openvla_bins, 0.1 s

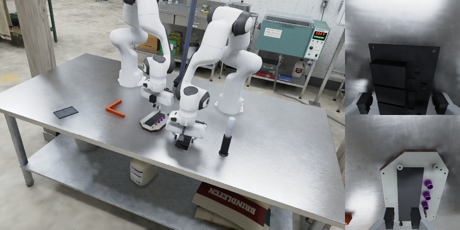R -90 -51 1475, -8 84 53, 85 34 -40, 22. L 60 122 1348, -8 84 54, -96 -21 18, 80. Camera 842, 8 -84 -54

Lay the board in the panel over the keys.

128 128 128 128 128 128 69 128 128 128 128 128 128 127
